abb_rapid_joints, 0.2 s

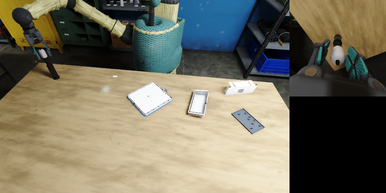R joints 146 48 45 88 -56 -94 -43, 738 -401 199, -1 -1 -100, 94 -35 -1, 56. Torso joints 302. Base. Camera 1134 634 750, -57 -37 -73, -54 84 -1
MoveAbsJ [145.8,47.6,45.2,87.8,-56.3,-93.9,-42.8], vmax, fine, tool0;
g_MoveTo 55.8;
Set_torso [301.5];
Set_base [0.0,0.0,0.0];

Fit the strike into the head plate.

MoveAbsJ [145.9,47.3,46.4,86.7,-56.1,-95.5,-43.0], vmax, fine, tool0;
